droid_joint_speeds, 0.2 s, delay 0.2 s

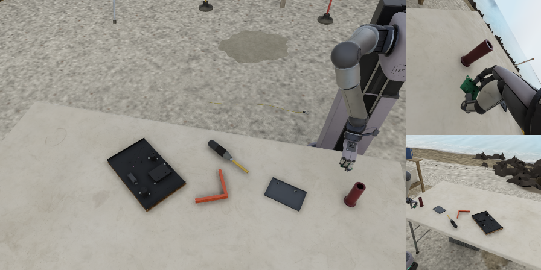R joints 112 29 16 125 15 50 -37, 417 -158 65, 0 0 -100, 99 -11 0, 17, tips 14 19 90, 14 60 91, 5 37 58, -8 35 51. Torso joints 823. Base. Camera 1270 -554 1125, -64 -15 -76, -21 98 -1

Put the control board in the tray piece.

[0.34, 0.01, -0.07, 0.20, 0.16, -0.07, -0.07, 0.82, 0.000, 0.000, 0.000, 0.000, 0.000, 0.000, 0.000, 0.000, 0.000, 0.000, 0.000, 0.000, 0.000, 0.000, 0.000, 0.00]
